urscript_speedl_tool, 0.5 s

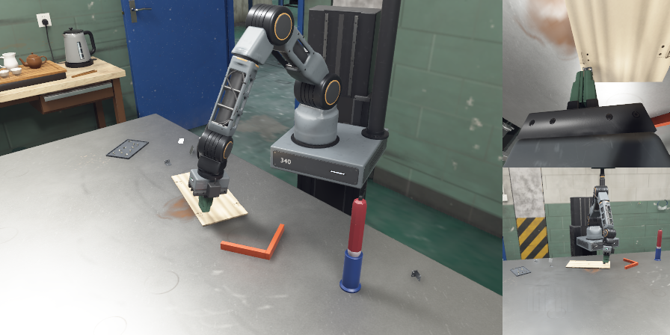R -139 662 1034, -22 98 2, 89 19 43, 0. Base. Camera 1477, -1 47 88, 100 2 0

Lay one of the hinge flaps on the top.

speedl(in_tool([0.029, -0.004, 0.046, 0.00, 0.02, 0.00]), a=5)
rq_move(254)
set_base([0.000, 0.000, 0.000])
